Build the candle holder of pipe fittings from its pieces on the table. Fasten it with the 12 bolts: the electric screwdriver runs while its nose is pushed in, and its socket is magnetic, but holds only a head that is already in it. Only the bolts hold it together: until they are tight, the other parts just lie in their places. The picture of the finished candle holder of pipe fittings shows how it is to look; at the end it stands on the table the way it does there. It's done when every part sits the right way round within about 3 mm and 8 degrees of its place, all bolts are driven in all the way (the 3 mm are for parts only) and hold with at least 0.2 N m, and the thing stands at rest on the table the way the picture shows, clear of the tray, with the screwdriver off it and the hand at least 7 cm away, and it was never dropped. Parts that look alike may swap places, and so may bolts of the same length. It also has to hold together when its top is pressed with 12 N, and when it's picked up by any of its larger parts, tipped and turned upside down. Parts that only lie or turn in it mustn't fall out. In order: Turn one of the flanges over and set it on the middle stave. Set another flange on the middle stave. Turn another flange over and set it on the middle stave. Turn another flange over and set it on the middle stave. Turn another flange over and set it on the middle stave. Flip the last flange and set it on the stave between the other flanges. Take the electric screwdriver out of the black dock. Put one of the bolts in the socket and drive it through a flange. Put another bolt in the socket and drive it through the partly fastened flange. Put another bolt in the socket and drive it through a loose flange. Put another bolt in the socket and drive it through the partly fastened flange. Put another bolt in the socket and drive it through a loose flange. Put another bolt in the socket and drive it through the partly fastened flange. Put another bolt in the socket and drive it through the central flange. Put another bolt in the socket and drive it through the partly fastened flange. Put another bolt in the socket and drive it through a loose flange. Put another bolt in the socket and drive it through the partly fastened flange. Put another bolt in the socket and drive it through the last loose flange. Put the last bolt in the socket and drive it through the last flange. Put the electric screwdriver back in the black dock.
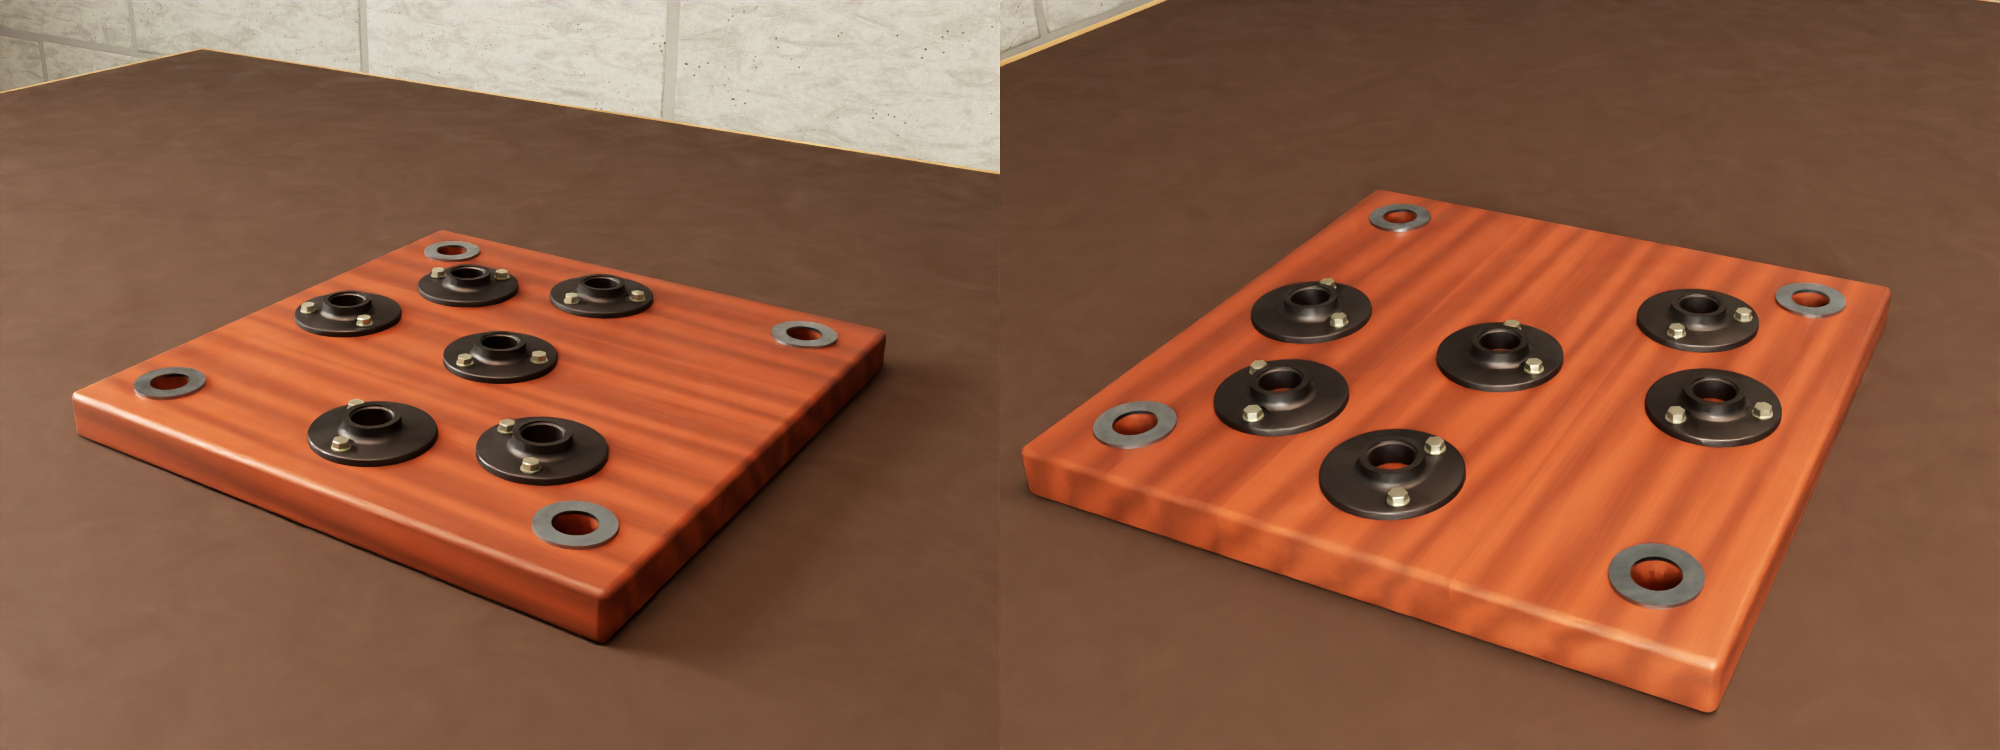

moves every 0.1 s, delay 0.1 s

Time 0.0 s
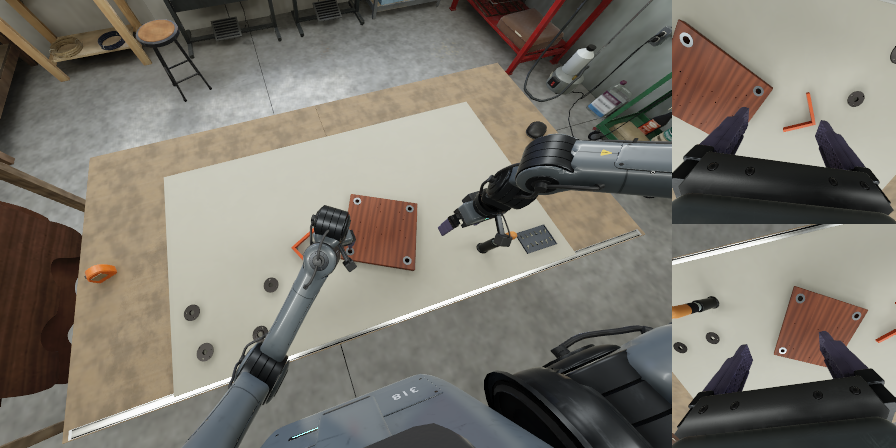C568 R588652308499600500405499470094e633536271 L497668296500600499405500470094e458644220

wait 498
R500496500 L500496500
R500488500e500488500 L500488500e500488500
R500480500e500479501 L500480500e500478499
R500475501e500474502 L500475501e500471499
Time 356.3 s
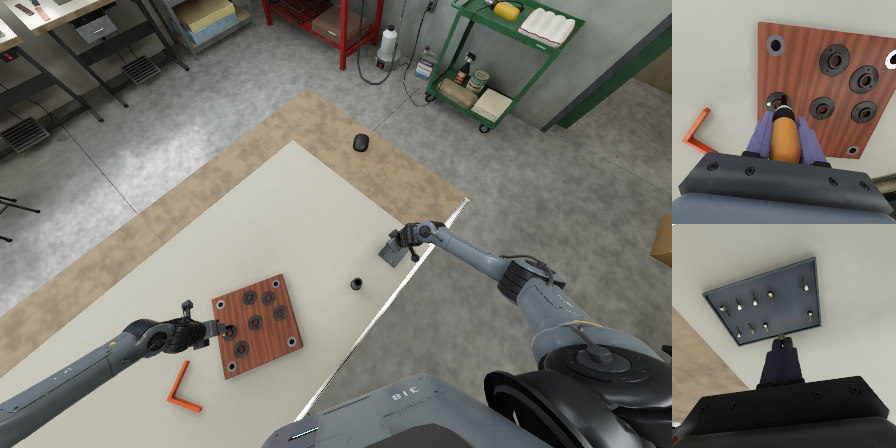C569 R556745323486598515426500432003e604631265 L390721236500600501596500528031e365590199

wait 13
R500499499501499500500
R497499498502495500500 L500500499
R494498495503489501500 L501496499
R487496491506482501500 L504491500
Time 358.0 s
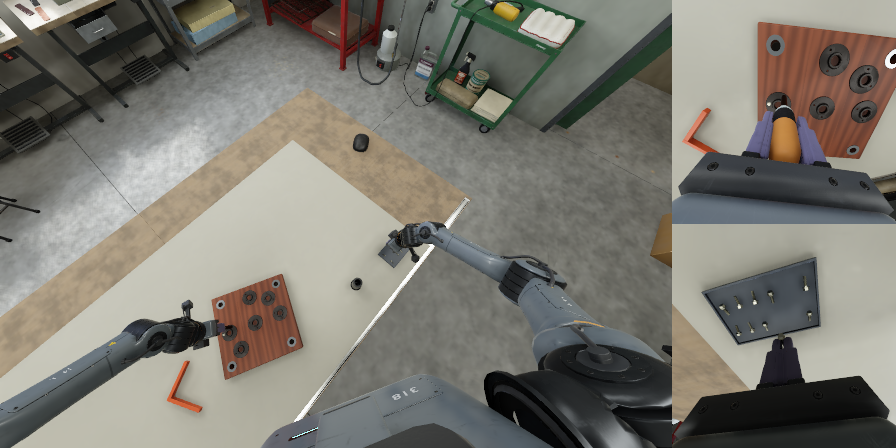C569 R556745323485598516428500431003e605631265 L390721236500600501596500527031e365590199

R481494488509474501500 L509485503
R475493485513468501500 L517480506501500498500
R473491484515464501500 L525479510502500499500
R473491481517463499500 L535479512502500499500
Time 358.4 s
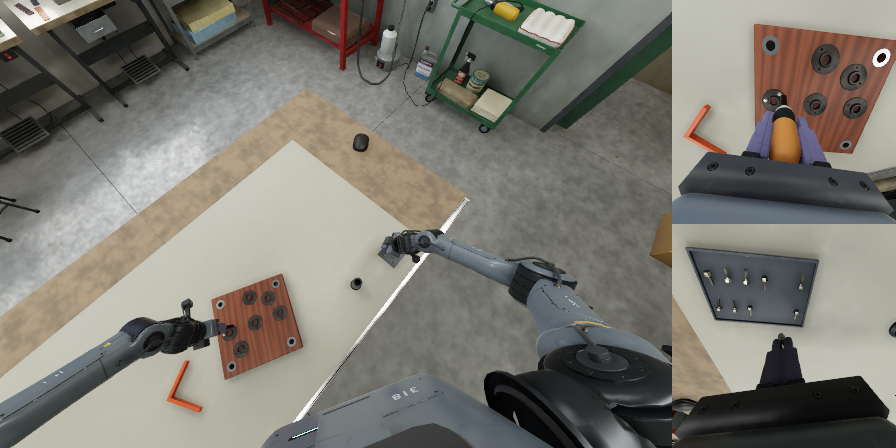C569 R555746316478595521453509412003e615632261 L398719234500600501596500527031e370591195

R472490482519464499500 L542480516502500499500e502500517
R472491482520465498500 L543479517502500499500
R473491482521465497500e503498503 L544479517502500499500
R472491482522466496500 L543480517503500498500
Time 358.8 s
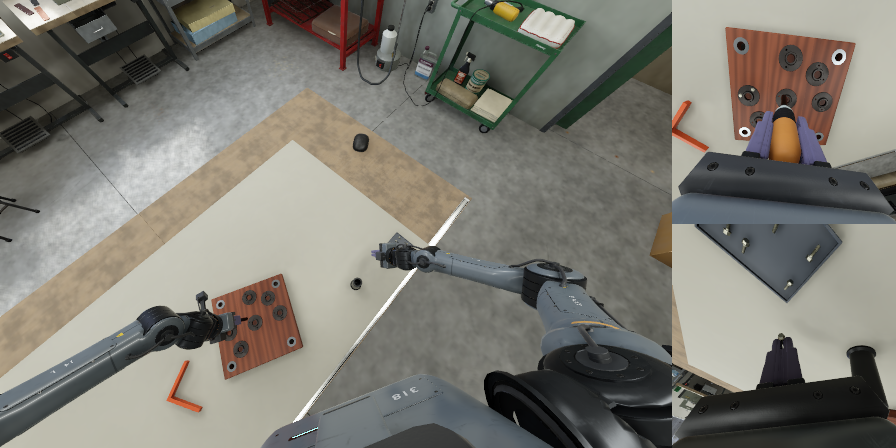C569 R537739310465589530506534406003e612626263 L409707243501600504596498528031e365587204

R472490483523467495500 L543480517e508504530
R470490481525468494500 L541479516502500499500
R471490482526469494500 L541479516503500499500
R472491481527470493500 L543481516502500499500
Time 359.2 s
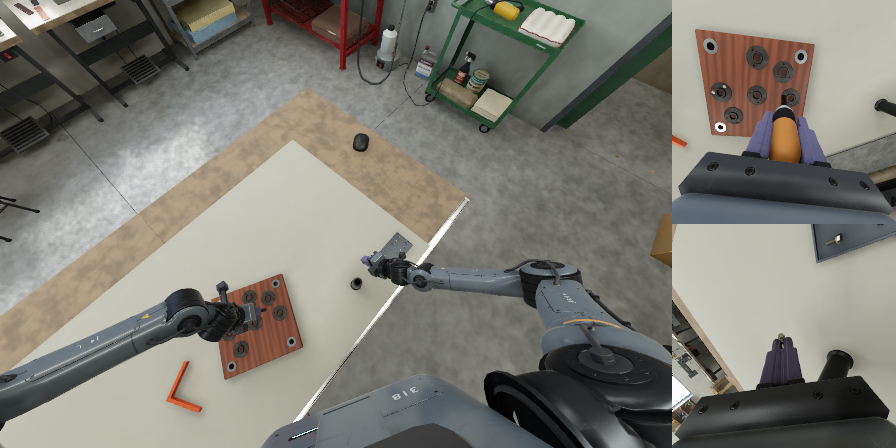C569 R529736299452578539556562445003e617630262 L436700249504600509596494527031e374593214

R471492482528471492500 L545483517502500498500e522505543
R472494482529472491500 L545487518503500498500
R472495482530473491500 L545491518503500499500
R474496482531475490500 L547496518502500499500
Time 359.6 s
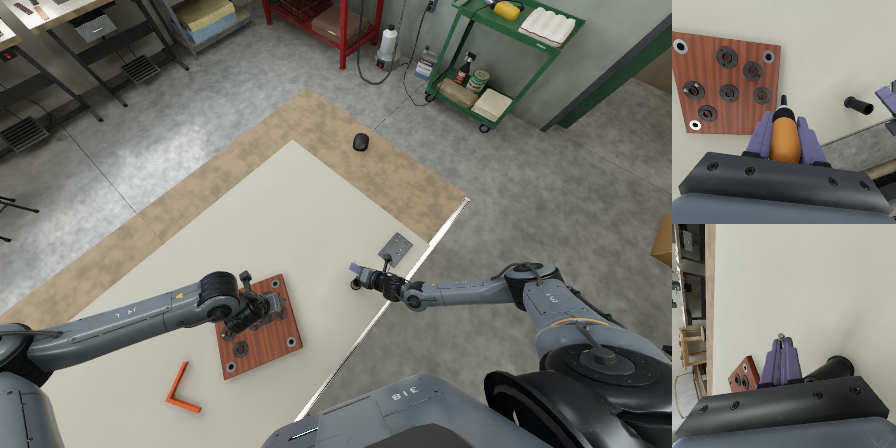C568 R516732291441567546576565503003e612634261 L455692256506599513596491527031e384595232

R474497482532476489500 L548498518503501498500
R474498481532478489500e471514496 L546499518503500498500
R474499482531480489500 L544498517503500499500
R477499486529483490500 L540498515502500499500
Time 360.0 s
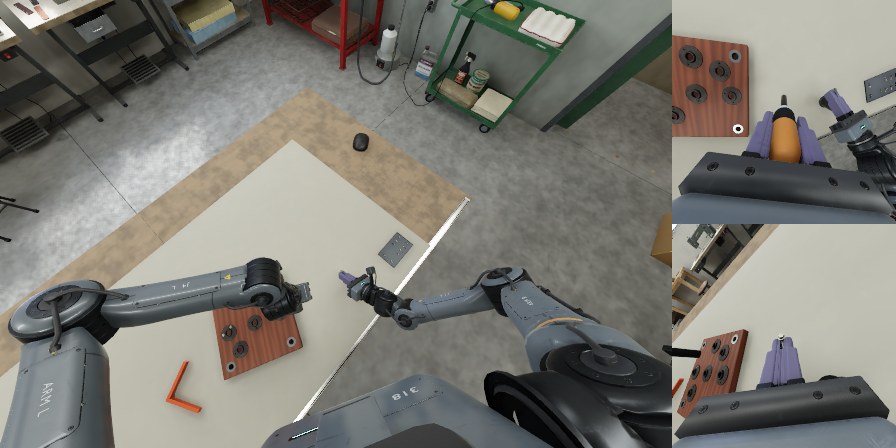C568 R505731282433553552573537557003e601640260 L476691264508598517596488527031e400600247

R482499487524487491500 L533499512502500499500
R487498490516492494500 L523499508
R493499495509496497500 L513499505
R497500498504498498500 L505499503
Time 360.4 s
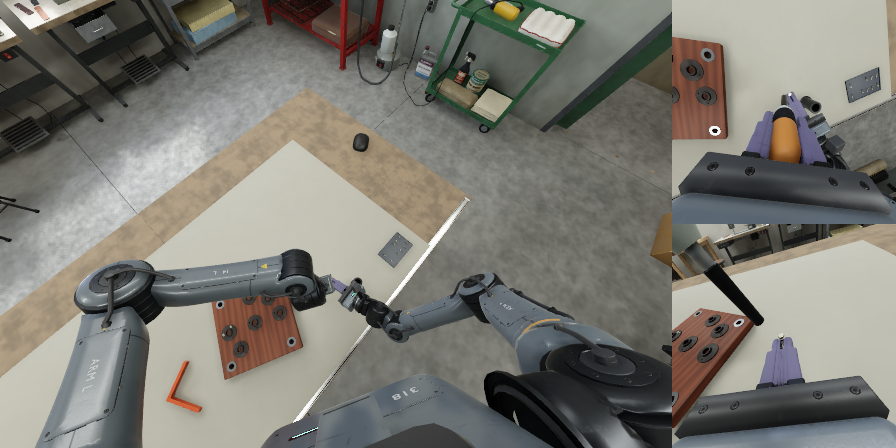C569 R496730277428542555562504578003e592646257 L491691270509598519595486526031e413603255

R499500499501499499500 L501500501
hold
hold
hold
hold
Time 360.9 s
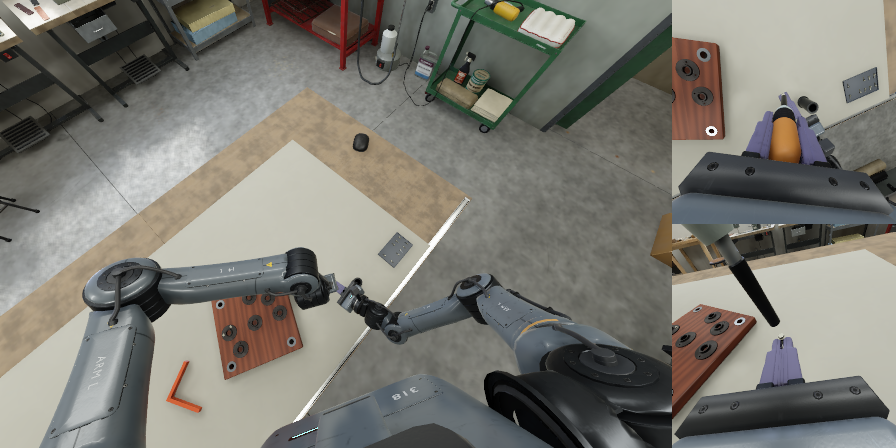C569 R496730276428541555561500579003e591646256 L492691270509598519595486526031e415604256

hold
hold
L500499500
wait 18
L500503500
L499507499501500500500
L500509499e501502499
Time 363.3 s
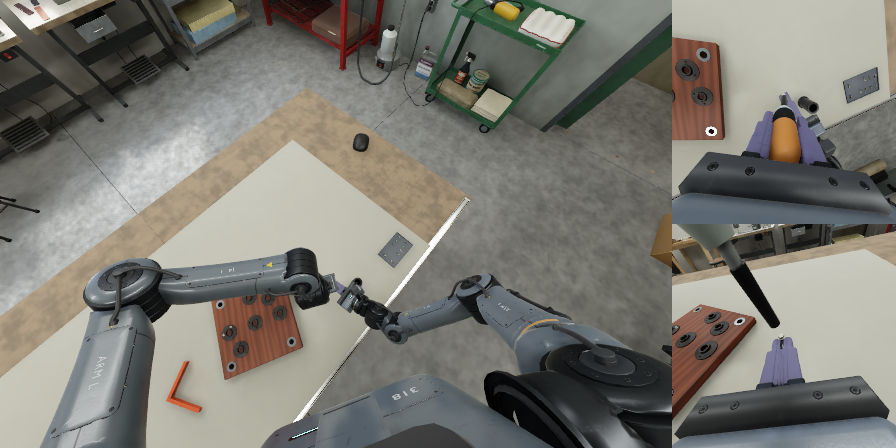C568 R496730276428541555561500579003e591646256 L492692270509598519596486526031e415604256

L501509501
L501507502
L501505501
L500502500
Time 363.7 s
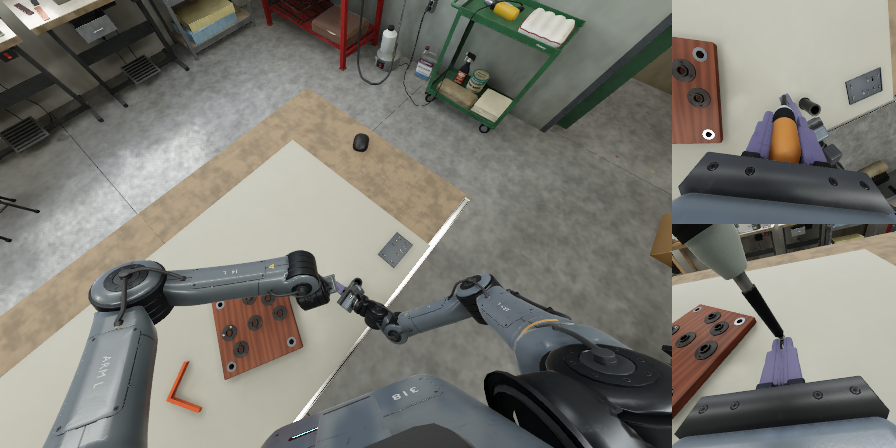C568 R496731276428541555561500579003e591646256 L492696270509598520596486526031e415606255

L500501500
L500501501500498499500
L500500501499495499500
R500499500 L501500502498492499500
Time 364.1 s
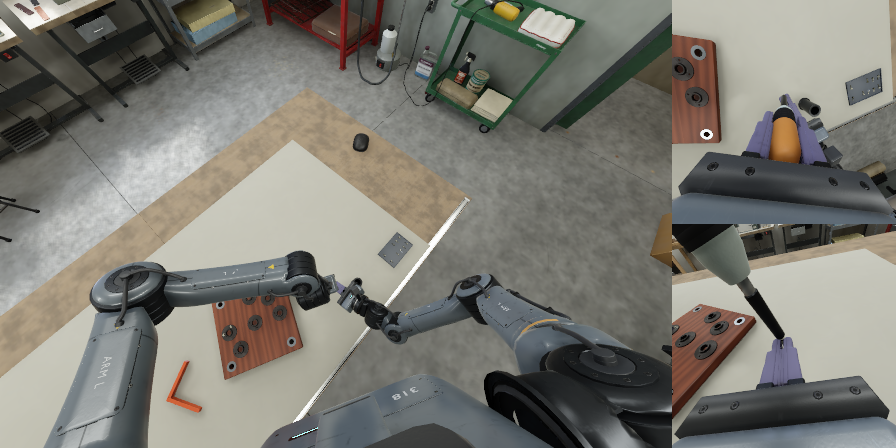C569 R496731276428542555561500579003e591646256 L493697271509598520595485528031e415606255

L502500504498490499500
L502500506496486500500
L502499507494483500500
L503499508493480501500e516496510
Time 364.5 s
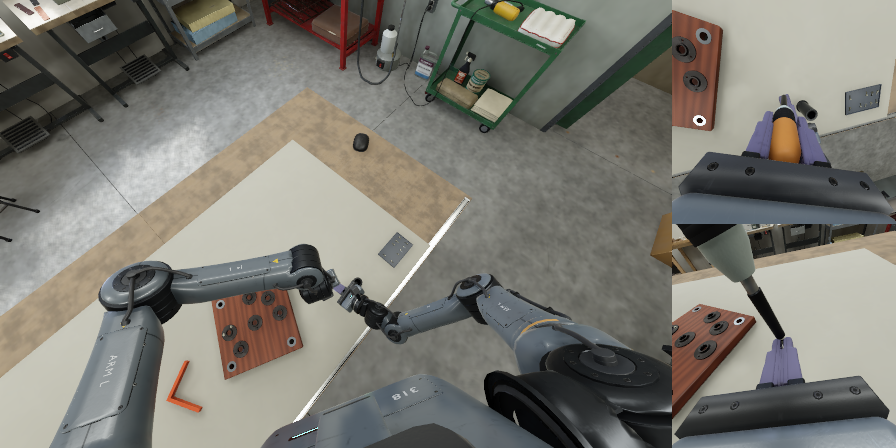C569 R496731276428542556561500579003e591646256 L493697272507599515588487546031e417607255

L504500508492478502500e521486516
L504500509492476502500e523480519
L503500507494473503500e522478518
L502500504496471502500e517482513
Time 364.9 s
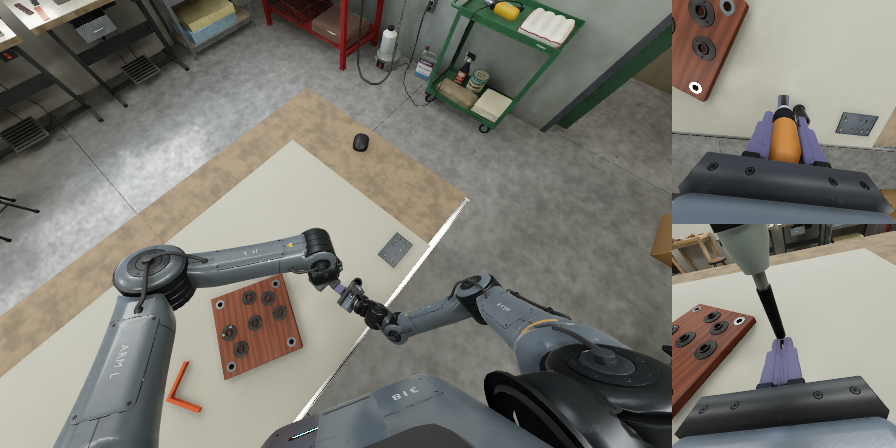C568 R496731276428542556561500579003e591646256 L495697276501600503566497575031e425602262

L501500502499470501500
L500500500500470500500
L501500500500470500500e501499500
L501500500500470500500e503494503
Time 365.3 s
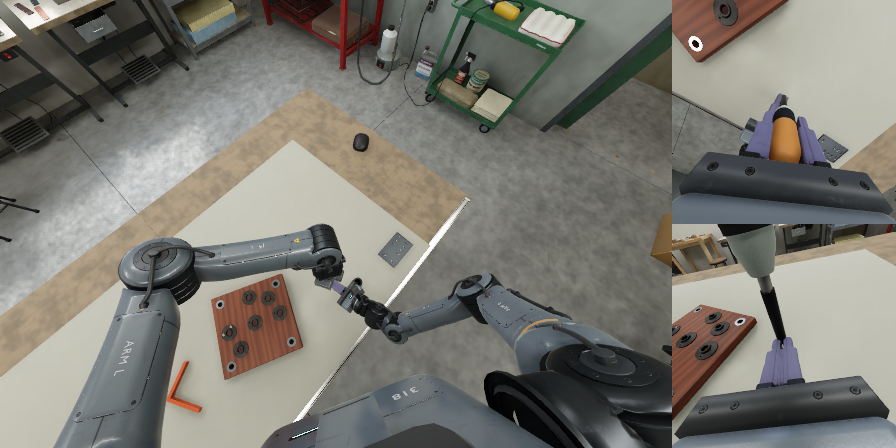C569 R496730276428541555561500580003e591646257 L495696276499600501532499595031e429599264

L500499501500469500500
L500500500500469500500e499504498
L500500500500470500500e501497501
L500500501500472500500
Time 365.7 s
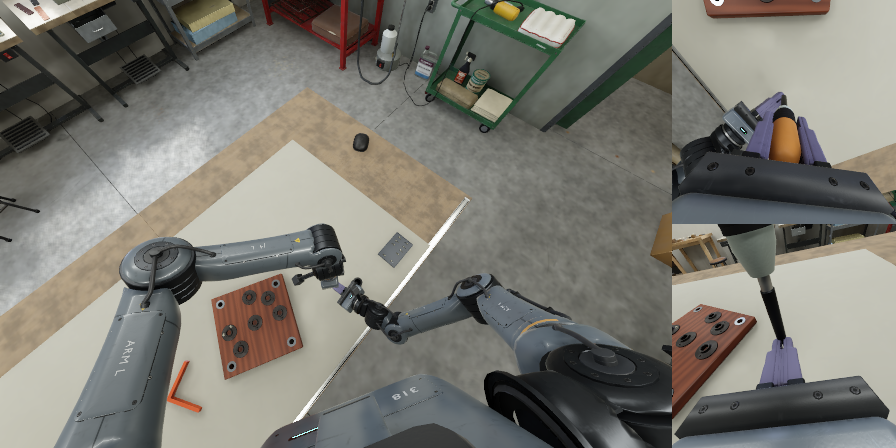C569 R496730276428541555561500579003e591646256 L495697276499600500479499598031e429599264

L500500501500475500500
L500500500500483500500
hold
hold
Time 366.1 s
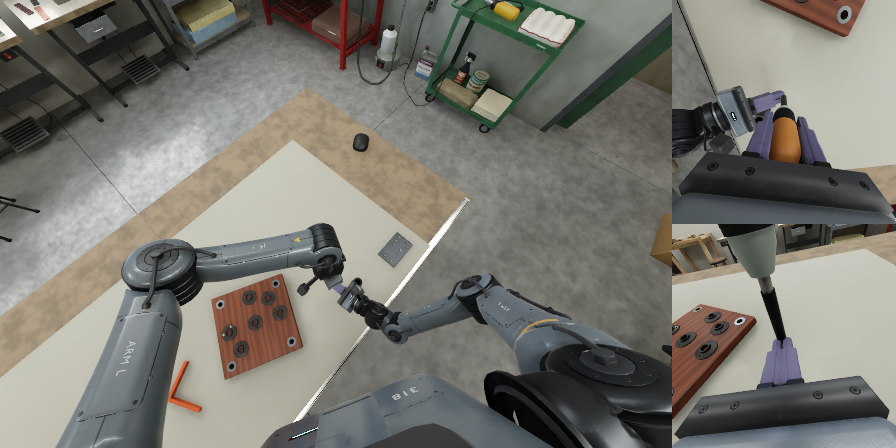C569 R496731276428541555561500579002e591646256 L495697276499600500451499587031e429600264

hold
hold
hold
R500500500500500500514
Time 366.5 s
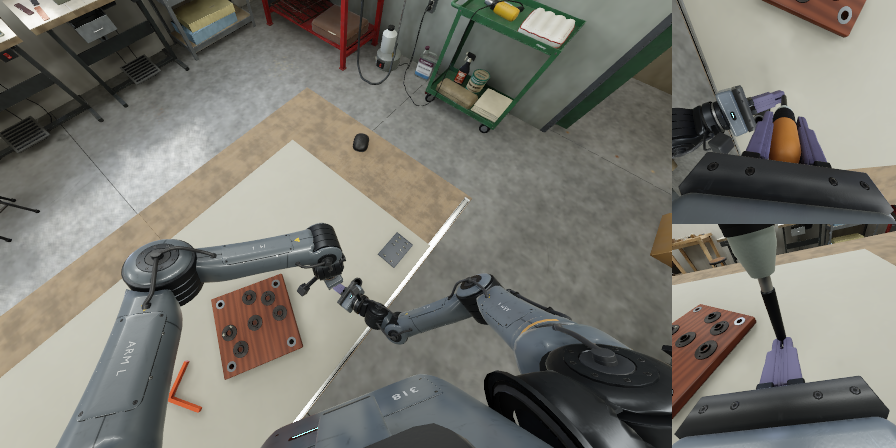C569 R496731276428541555561500579003e591646256 L495697276499600500450499587031e429601264

R500500500500500500507
hold
hold
hold
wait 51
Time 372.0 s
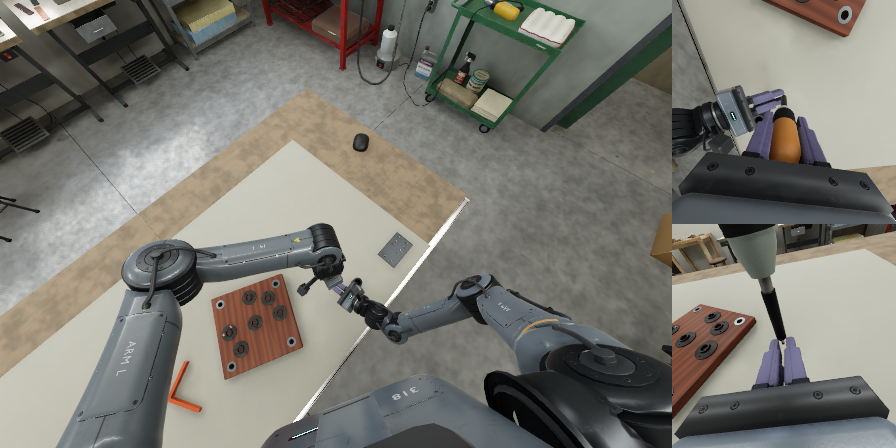C569 R496731276428541555561500579009e591646256 L495697276499600500450499587031e429601264

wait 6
Le500496502
R502500498 L500497500e501492504
R506500497499500501500 L498495499e499489504
R512500496496502502500 L493494496e494487502
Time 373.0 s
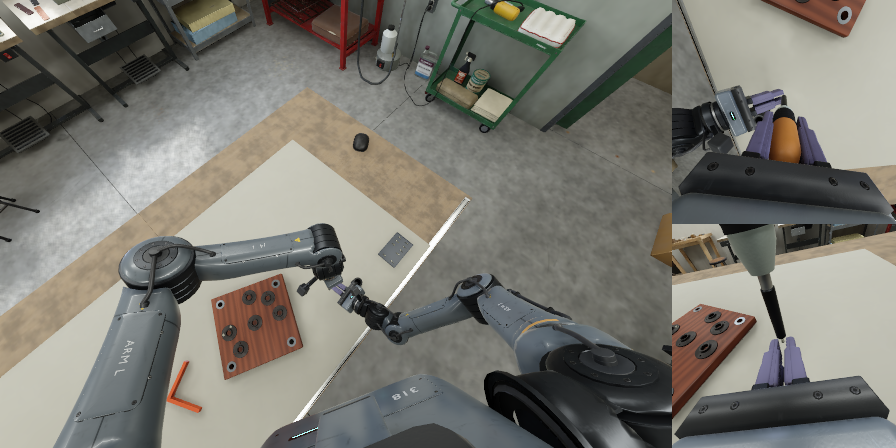C569 R496730275428541555561500579009e591646256 L495696276499600500450499587031e429599264

R517499498491505503500 L486496492499500499500
R521498502483509506500 L478499486499500498500
R525498508475514509500 L470502480499500498500
R528497514470518511500 L464504476499500498500e460498482
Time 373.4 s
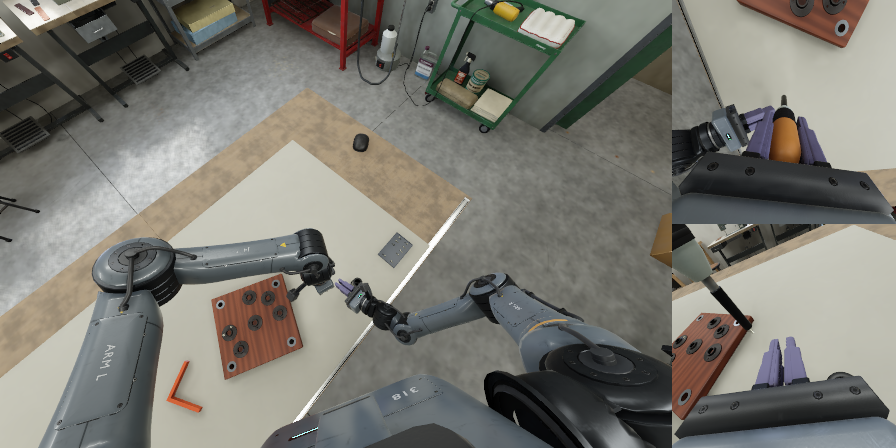C568 R505730276430547554568520570009e598644257 L487696271501600500451501587031e423596263

R530497518467521512500 L461505475498500497500e455502475
R530498520466524512500 L460506475498500497500
R530500519467526511500 L459507474499500498500
R530502517468527510500 L459507474499500498500
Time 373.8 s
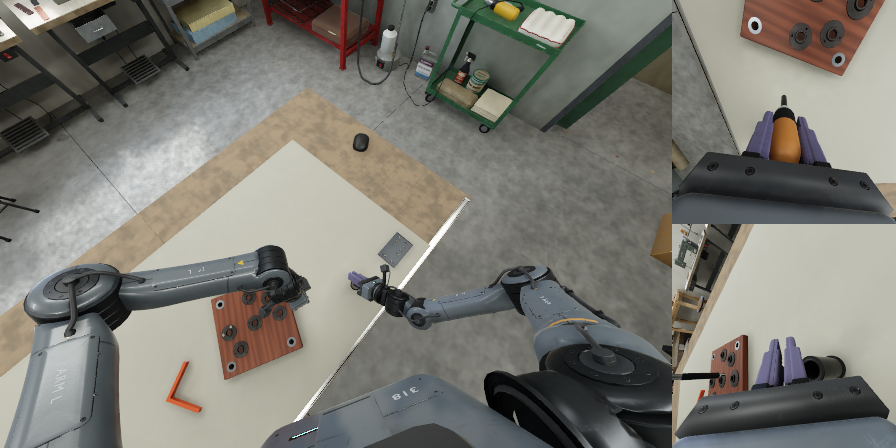C568 R518729283438562549577558524009e612635260 L470698260505600498451505587031e403597252

R531505517469528510500e519481505 L459508474498500497500
R530507518470530509500 L458508474498500497500
R530509519471531508500 L458507474499500498500e467491458
R530510517472532507500 L459507474499500498500
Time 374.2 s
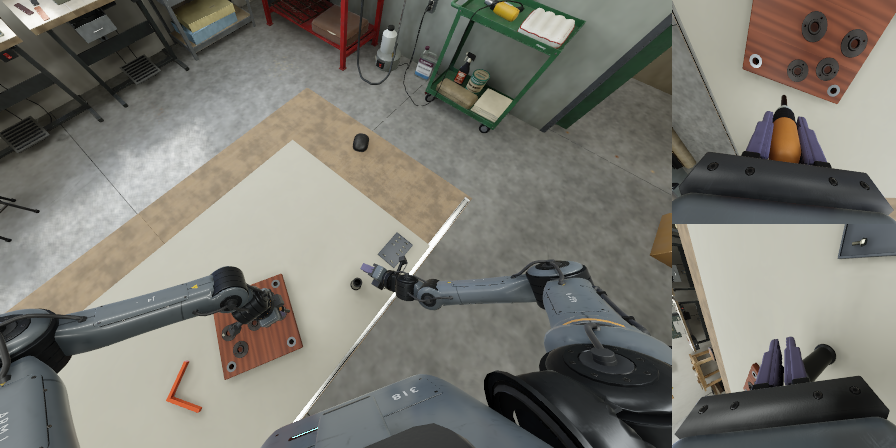C568 R531732291449575542565566461009e621627261 L452702249509599495451509587031e386595235

R532511517473534506500 L459508475499499498500
R532511518475535506500 L458508475498500497500
R531511519476536505500 L458507474498500497500
R530512519477537504500 L459507475499500498500
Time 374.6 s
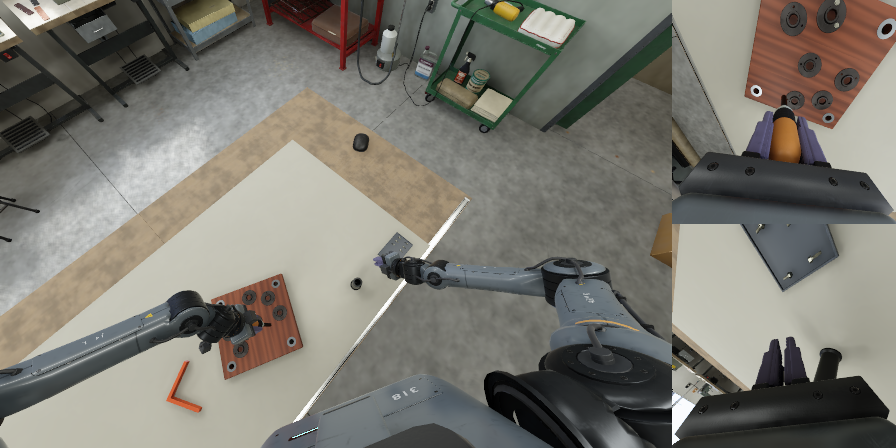C569 R545737299460586533525545414009e625623261 L433706237513599493451512586031e374591215

R530513519479538502500 L459507475499500498500
R530513518480538501500 L460506475499500497500
R529513517482537501500e492505505 L461506476499500498500e495493461
R528515516485535500500 L464508477499500498500
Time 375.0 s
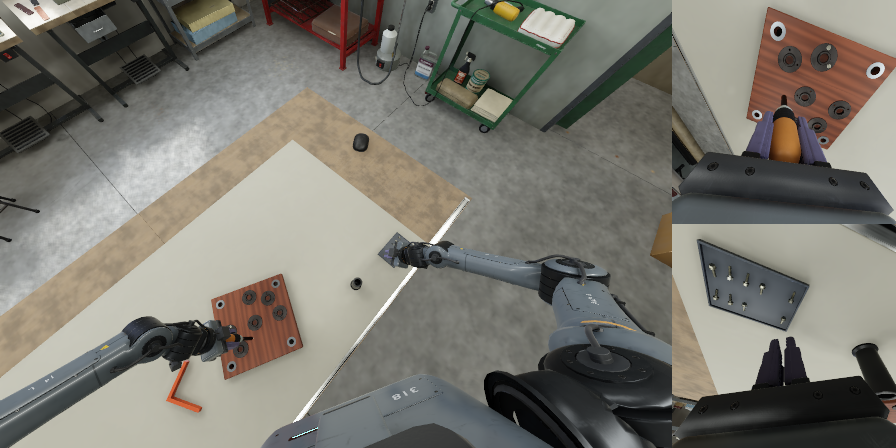C569 R557742306472593525477518404009e624624262 L418709227517598492452515586031e369587195

R524518513488530499500 L470511479499500498500
R519519508491524498500 L474512484499500499500
R513516506494518498500 L479512487499500499500
R509511504496511499500 L483511489
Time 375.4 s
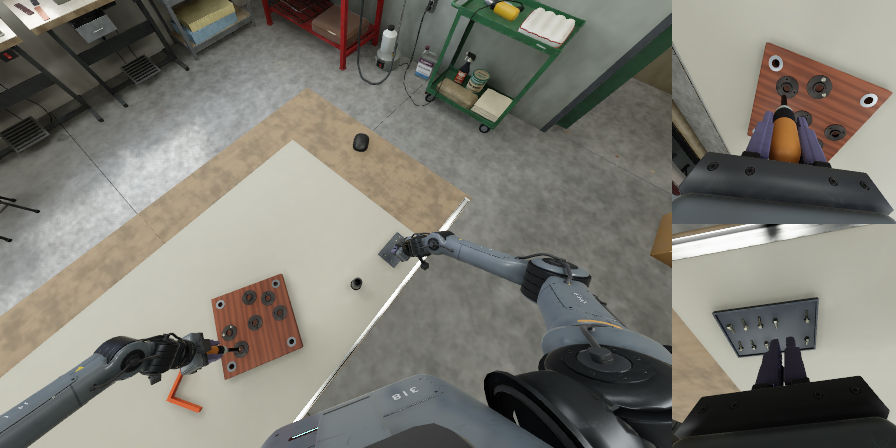C569 R568750312483597516434501425009e618628263 L403714218520598490452518586031e368586186

R505506503498506500500 L486509492
R503502501 L491506495
L495504497
R500500500 L498501499500500499500
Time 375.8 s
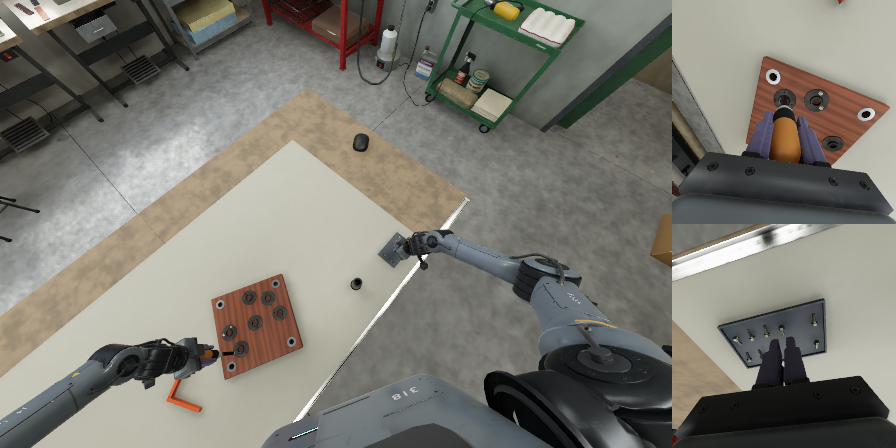C568 R570753313485598515428499431009e616630263 L397718214520597490452518586031e369586184

hold
hold
hold
hold
hold
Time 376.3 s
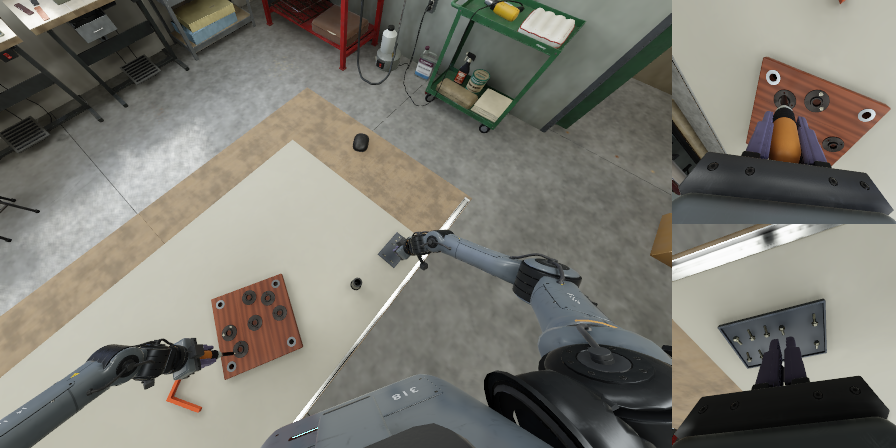C568 R570753313485598515428499431009e616630263 L397718214521597490453519586031e369586184

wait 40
L500500500
R500502500 L500502499
R500505500500499500500 L501505497
R499506500 L502506497
R499507500 L501505499
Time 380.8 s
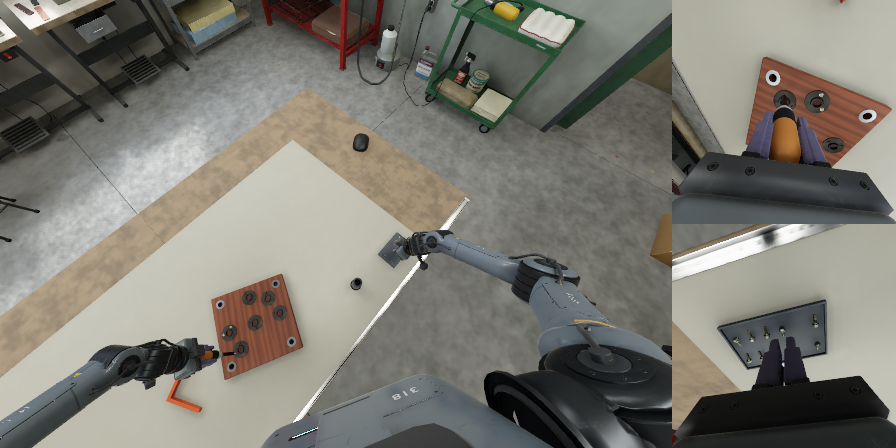C568 R570754313485598515428499430009e615631263 L397720214521597490453519586031e369587185

R500507500 L500503501
R500505500 L499502501
R500504500 L499502501
R500503500 L498502501
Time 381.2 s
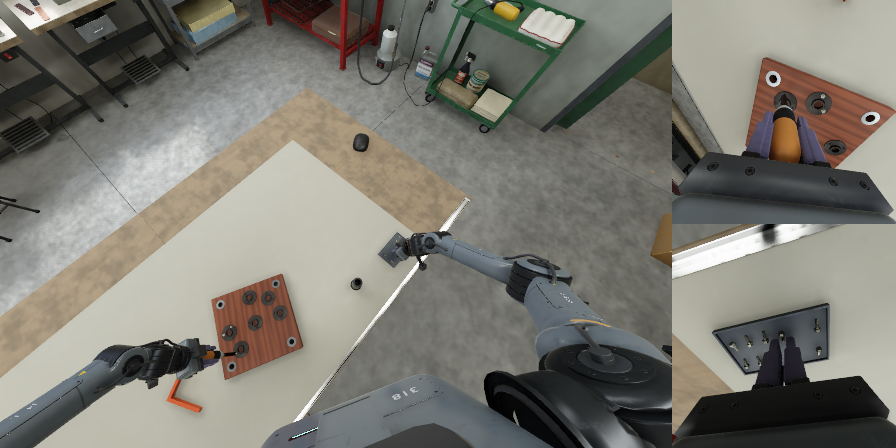C568 R570756313485598515428499430009e613632263 L398721213521597490453519586031e369588186

R499503500 L499502501500500502500
R500503500 L500502500501500503500
R500502500 L504500498502500505500
R500502500 L507498496504500507500
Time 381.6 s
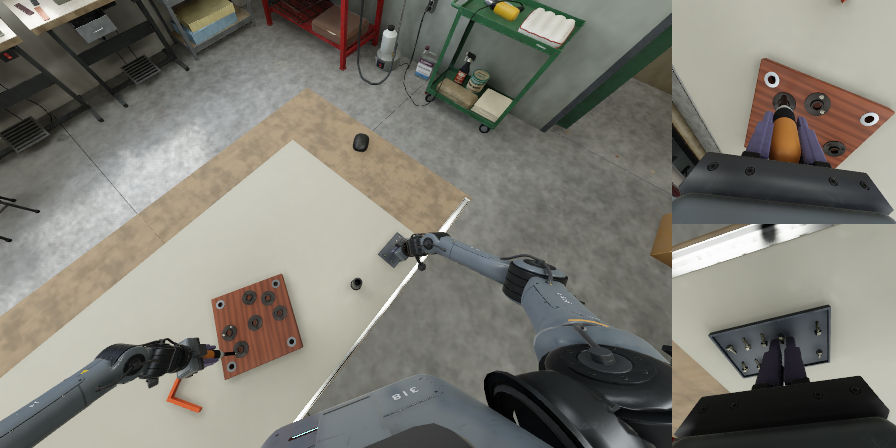C568 R570758313485598515429499430009e612633263 L397722214520598490452518586031e369589186

L509498495504500509500
L509498495504500509500
L510498496504500509500
L510499496504500509500
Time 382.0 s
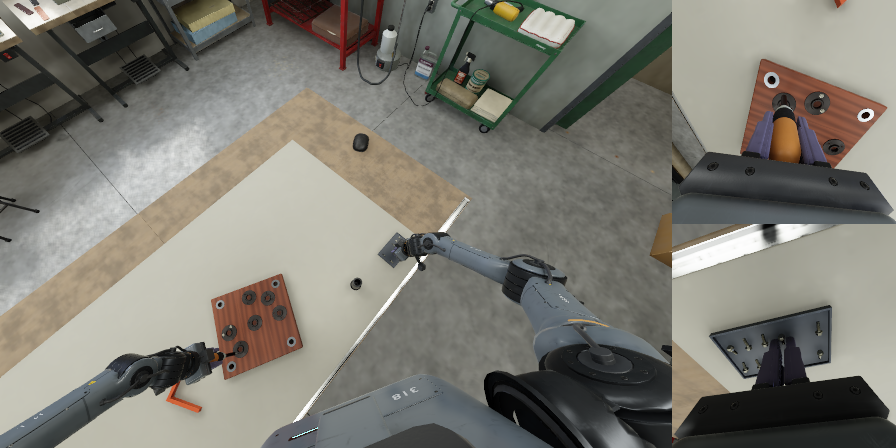C568 R570758313485598515428499430009e611633263 L401721212509599495451509587031e369588183

L507499497503500506500
hold
hold
hold
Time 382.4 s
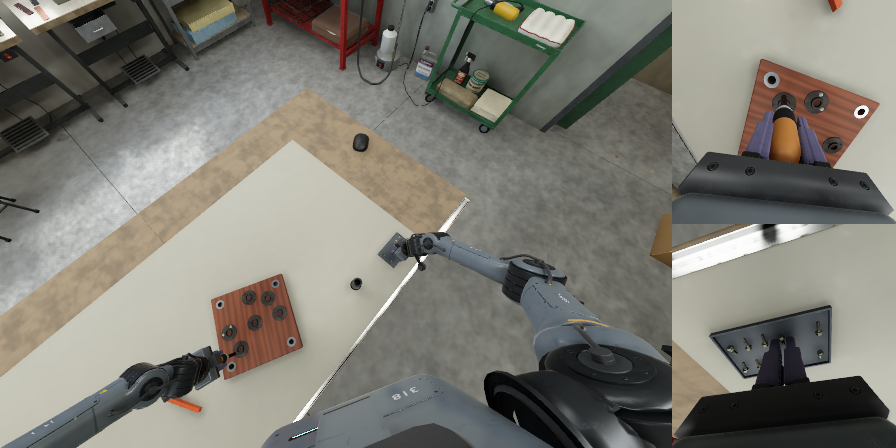C568 R570758313485598515428500430009e611633263 L404721211498600500450499587031e369589183

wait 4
R500501500500500500491 L500500500
L500502500
L500504499
L500504499
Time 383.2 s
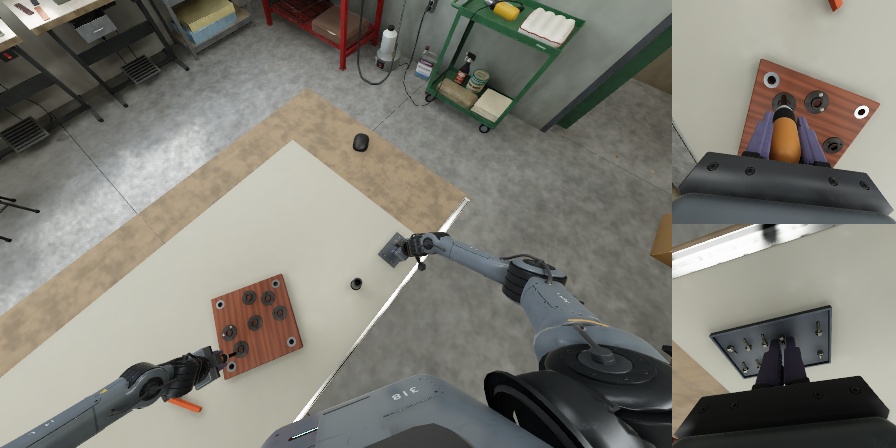C568 R570758313485598515428500430009e611633263 L404721211499600500450500587031e369590183

L500504499
L500505499
L500505499
hold
